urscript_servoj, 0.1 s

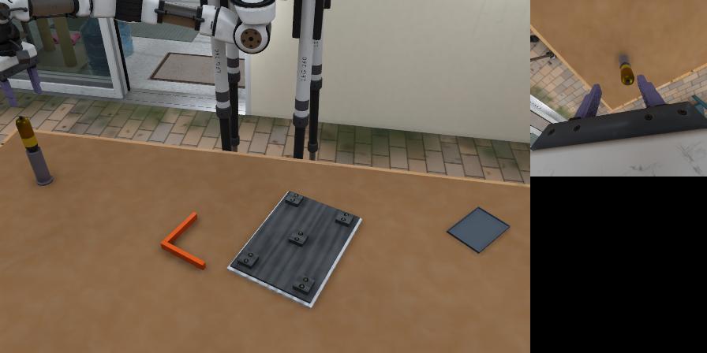R joints 83 102 -82 58 -83 103 -94, 620 -516 1046, 0 1 -100, 94 -34 0, 64. Torso joints 621. Base. Camera 1558 265 1671, -75 -13 -64, -17 98 1
servoj([1.4568, 1.7838, -1.4246, 1.0121, -1.4563, 1.8058, -1.6341])
rq_move(107)
set_torso([0.621])
set_base([0.000, 0.000, 0.0000])

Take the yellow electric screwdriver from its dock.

servoj([1.4576, 1.7842, -1.4245, 1.0144, -1.4563, 1.8056, -1.6325])
set_base([0.003, -0.018, 0.0000])
